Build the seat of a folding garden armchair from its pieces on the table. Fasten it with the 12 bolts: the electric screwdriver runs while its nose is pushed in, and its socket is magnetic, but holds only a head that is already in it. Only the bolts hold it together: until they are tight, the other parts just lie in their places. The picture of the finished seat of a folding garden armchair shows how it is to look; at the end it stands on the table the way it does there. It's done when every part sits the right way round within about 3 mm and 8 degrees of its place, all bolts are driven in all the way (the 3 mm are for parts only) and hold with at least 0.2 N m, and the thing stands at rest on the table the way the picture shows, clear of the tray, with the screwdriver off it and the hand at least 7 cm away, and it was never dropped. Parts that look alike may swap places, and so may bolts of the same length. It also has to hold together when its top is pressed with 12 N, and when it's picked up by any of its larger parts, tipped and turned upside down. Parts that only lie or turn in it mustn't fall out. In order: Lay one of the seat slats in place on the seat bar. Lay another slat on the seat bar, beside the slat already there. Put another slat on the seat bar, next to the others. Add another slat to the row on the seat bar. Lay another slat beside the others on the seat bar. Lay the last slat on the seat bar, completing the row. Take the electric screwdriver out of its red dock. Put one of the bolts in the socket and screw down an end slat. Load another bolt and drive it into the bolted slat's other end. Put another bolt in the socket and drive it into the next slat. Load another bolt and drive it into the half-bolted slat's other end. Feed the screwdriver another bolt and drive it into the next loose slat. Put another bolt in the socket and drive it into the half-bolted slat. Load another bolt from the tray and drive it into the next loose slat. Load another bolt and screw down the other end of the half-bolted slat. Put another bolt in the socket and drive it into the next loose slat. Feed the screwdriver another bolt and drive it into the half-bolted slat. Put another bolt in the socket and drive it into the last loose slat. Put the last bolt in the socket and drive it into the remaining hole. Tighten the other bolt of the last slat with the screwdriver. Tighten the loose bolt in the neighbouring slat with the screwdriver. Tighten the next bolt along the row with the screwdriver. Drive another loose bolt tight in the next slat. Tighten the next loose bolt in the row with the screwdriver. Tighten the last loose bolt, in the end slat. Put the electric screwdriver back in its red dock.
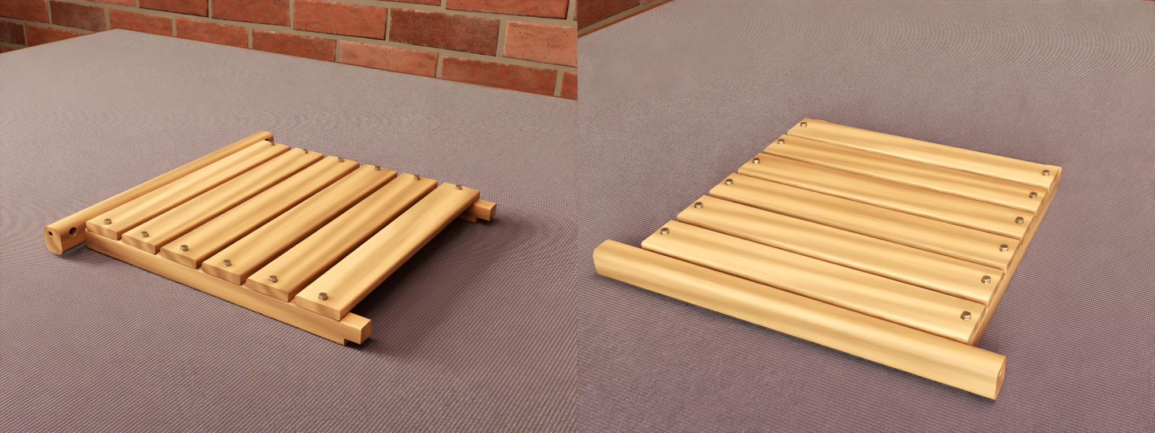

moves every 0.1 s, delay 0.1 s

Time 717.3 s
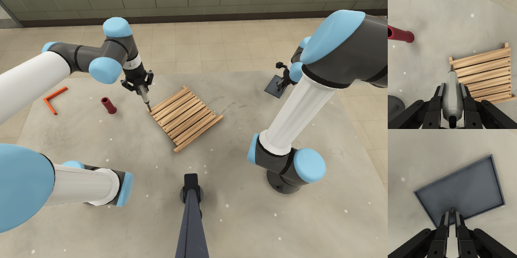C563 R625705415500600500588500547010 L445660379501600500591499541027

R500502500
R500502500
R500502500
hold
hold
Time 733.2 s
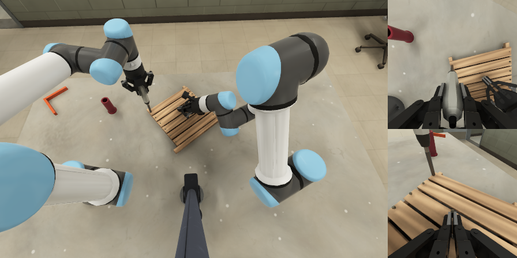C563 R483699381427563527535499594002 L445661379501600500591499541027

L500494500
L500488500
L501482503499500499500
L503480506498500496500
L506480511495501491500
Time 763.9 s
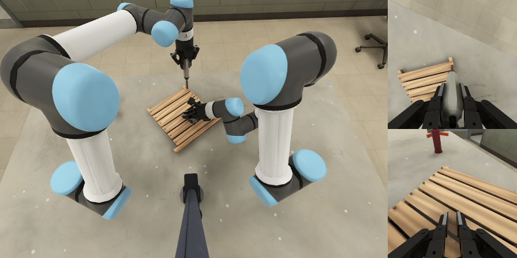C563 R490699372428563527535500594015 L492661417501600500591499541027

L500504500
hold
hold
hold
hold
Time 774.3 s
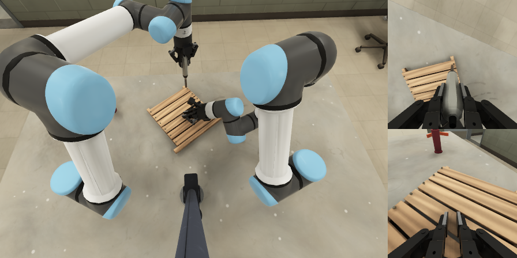C563 R490699372427563527535500594015 L490655415501600500591499541027

R500504500 L471487475
L467492472
L464496471
L463497469
L463498469
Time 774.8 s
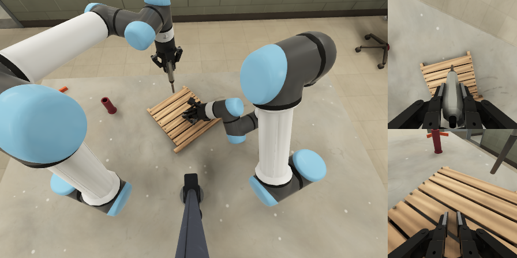C563 R490699372427563527535500594015 L472651401501600500591499541027

L463500469
L464502469
L465503470
L468506473
L473509476
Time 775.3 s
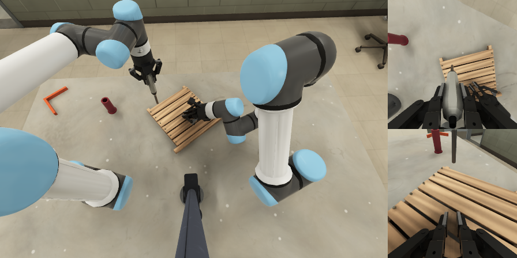C563 R490699372427563527535500594015 L454652386501600501591499541027

L481510484
L489509491
L495506496
L499504499
hold
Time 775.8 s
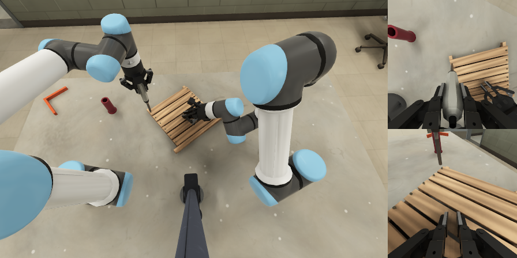C563 R490699372427563527535500594015 L445657378501600500591499541027

L500501500
L500501500
L500501500
hold
L500500500
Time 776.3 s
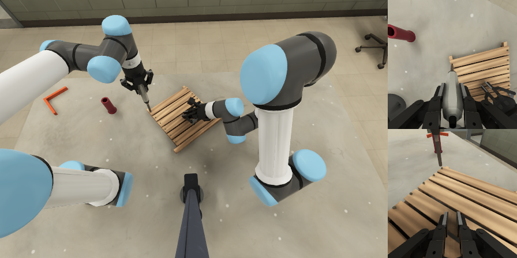C563 R490699372427563527535500594015 L445658378501600500591499541027

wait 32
L500500501
hold
L499501502
L499502502
L499502501
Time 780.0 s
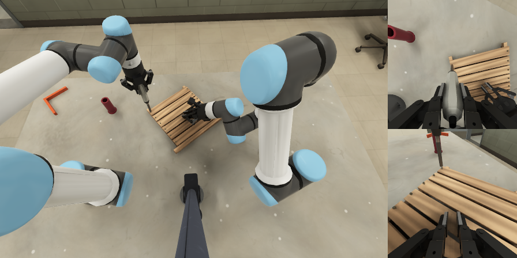C563 R490699372427563527535500594015 L445659379501600500591499541027

L500501501
L500501501
L500501501
L500501500
L500501500
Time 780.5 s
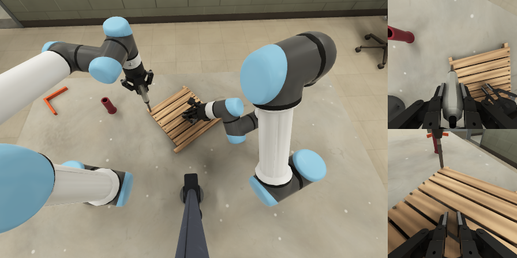C563 R490699372427563527535500594015 L445660380501600500591499541027

L500501500
L500501500
L500502500
hold
L500503500
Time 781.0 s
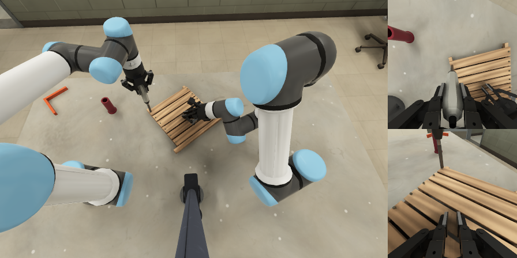C563 R490699372427563527535500594015 L445660380501600500591499541027

hold
L500504500
L500504500
L500504500
hold
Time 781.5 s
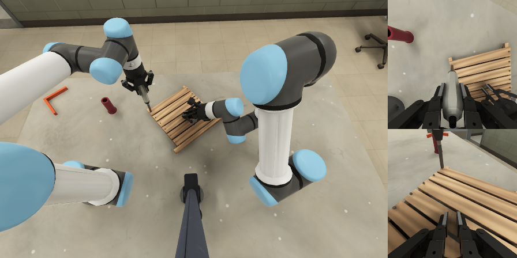C563 R490699372427563527535500594015 L445661380501600500591499541027

L499504500
hold
L500504500
L500503500
hold
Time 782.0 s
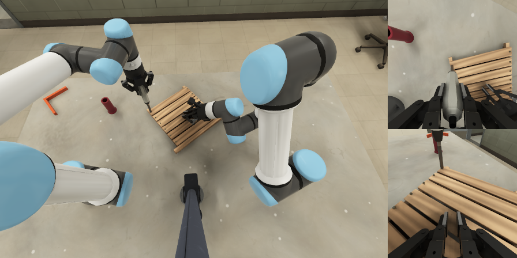C563 R490699372427563527535500594015 L445661380501600500591499541027

L500503500
hold
L500503500
hold
L500503500
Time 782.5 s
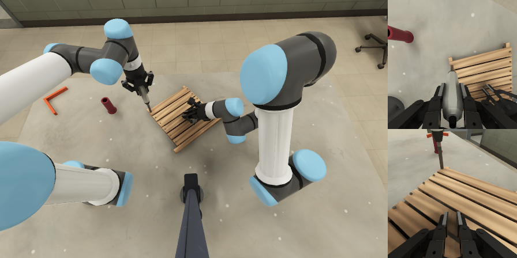C563 R490699372427563527535500594015 L445661380501600500591499541027

hold
L500503500
hold
L500503500
hold
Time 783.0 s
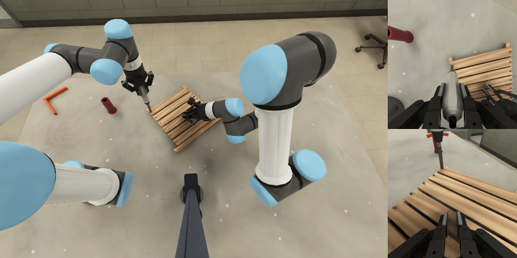C563 R490699372427563527535500594015 L445662380501600500591499541027

L500503500
hold
L500504500
hold
hold
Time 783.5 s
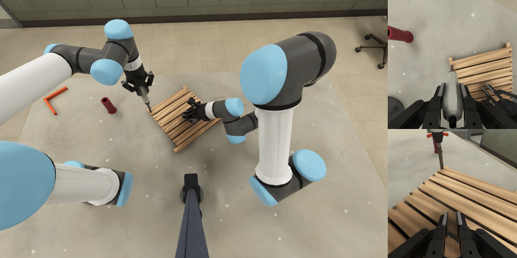C563 R490699372427563527535500594015 L445662380501600500591499541027

hold
hold
hold
hold
L500504500
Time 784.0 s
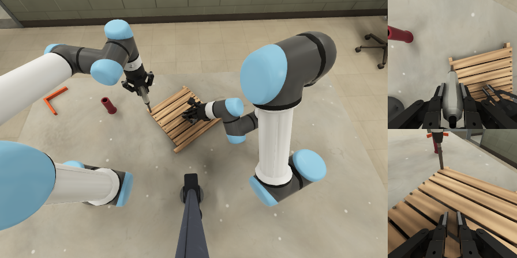C563 R490699372427563527535500594015 L445662380501600500591499541027

hold
hold
hold
hold
hold
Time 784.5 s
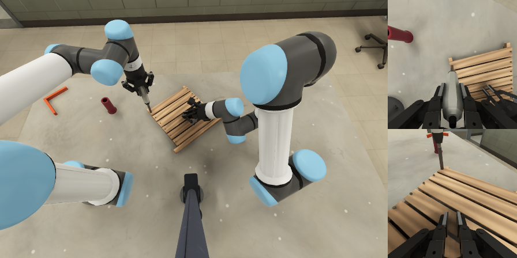C563 R490699372427563527535500594015 L445662380501600500591500541027

hold
hold
hold
hold
hold
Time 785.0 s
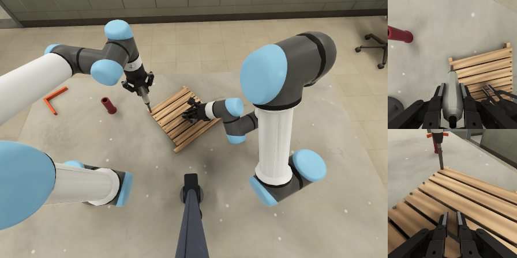C563 R490699372427563527535500594015 L445662380501600500591499541027

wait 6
L500502500
L500500500
L500497500
L500494499
L501490499
L503489496
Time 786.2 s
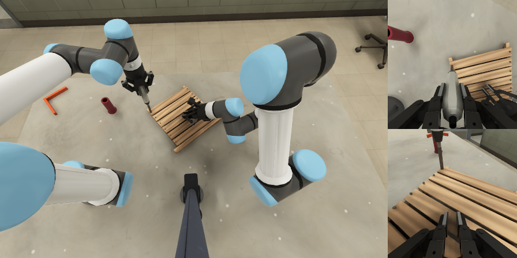C563 R490699372427563527535500594015 L445661380501600500591499541027

L506492493
L510495488
L512497486
L511498485
L510499486
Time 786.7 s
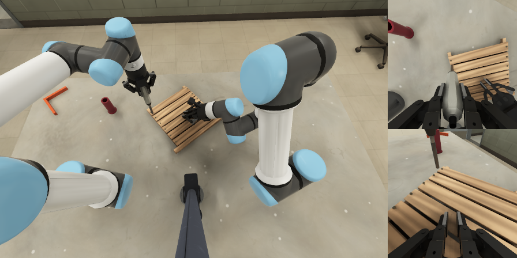C563 R490699372427563527535500594015 L449658375500600500591499541027

L507499491
L504500495
hold
L500501500
L500501500
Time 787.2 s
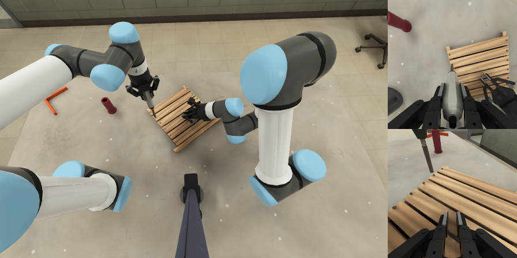C563 R490699372427563527535500594015 L452658370501600500591499541027

L500501500
hold
hold
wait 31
L500500501
L500501501
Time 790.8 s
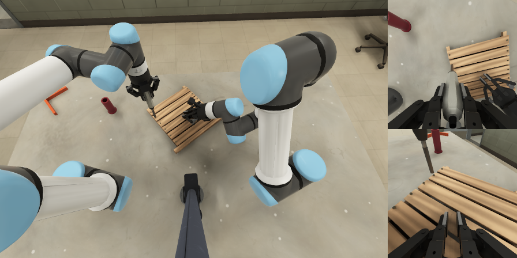C563 R490699372428563527535500594015 L452658370501600500591499541027

L500502501
L499502502
L499502501
L500501500
L500501500
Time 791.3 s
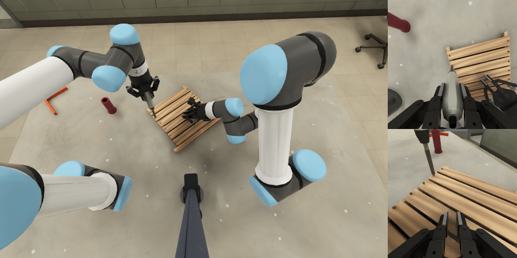C563 R490699372428563527535500594015 L451660371501600500591499541027

L500501500
L500501500
hold
L500500500
L500501500
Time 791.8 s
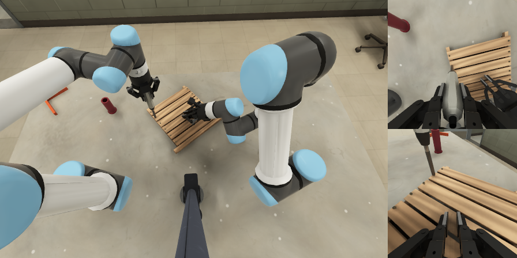C563 R490699372428563527535500594015 L452660371501600500591499541027

hold
L500502500
hold
L500503500
L500503500
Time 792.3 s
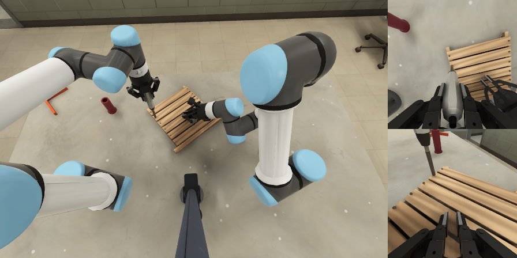C563 R490699372428563527535500594015 L452661371501600500591499541027

L500503500
L500504500
hold
hold
L500503500
